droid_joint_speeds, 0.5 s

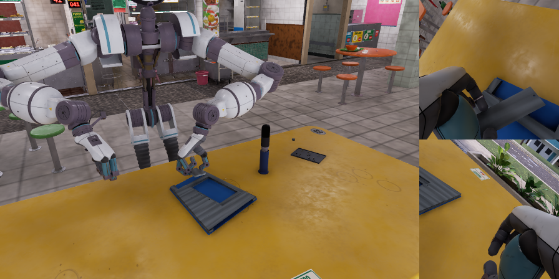R joints 52 74 -51 120 54 -51 29, 602 -333 930, 0 0 -100, 94 34 0, 2, tips 24 42 133, 27 75 135, 9 54 93. L joints 79 40 -89 112 61 -55 -27, 568 11 835, 28 19 -94, 9 97 22, 19, tips 25 -31 134, 25 -85 135, 9 -56 79. Torso joints 518. Base. Camera 1529 -367 1458, -83 38 -42, 43 90 -3

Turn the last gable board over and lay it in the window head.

[0.00, 0.00, 0.00, 0.00, 0.00, 0.00, 0.00, 0.98, 0.000, 0.000, 0.000, 0.000, 0.000, 0.000, 0.000, 0.000, 0.000, 0.14, -0.16, -0.14, -0.17, 0.51, -0.23, -0.72, 0.96, 0.001, -0.001, -0.002, 0.000, 0.000, 0.000, 0.000, 0.000, 0.000, 0.002, 0.000, 0.000, 0.000]
